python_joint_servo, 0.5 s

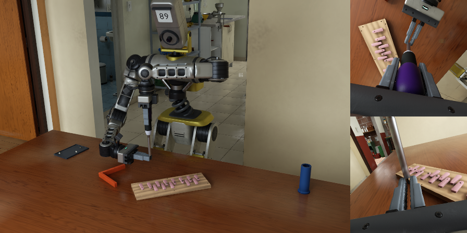R joints 29 9 -34 63 -69 70 -94, 451 61 88, -9 99 -6, 100 9 0, 7. L joints 105 24 -97 92 -76 89 -8, 451 68 261, 0 0 -100, -96 -27 0, 34. Torso joints 402. Base. Camera 1817 891 829, -84 -43 -33, -45 89 -2
right.servo_j([0.508, 0.162, -0.592, 1.108, -1.196, 1.222, -1.649])
right.gripper.move(0.007)
left.servo_j([1.841, 0.424, -1.690, 1.608, -1.326, 1.554, -0.135])
left.gripper.move(0.034)
torso.move(0.402)
base.move(0.000, 0.000, 0.000)

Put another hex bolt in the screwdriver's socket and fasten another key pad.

right.servo_j([0.505, 0.182, -0.583, 1.116, -1.185, 1.236, -1.650])
right.gripper.move(0.010)
left.servo_j([1.849, 0.423, -1.685, 1.603, -1.318, 1.565, -0.138])
left.gripper.move(0.024)
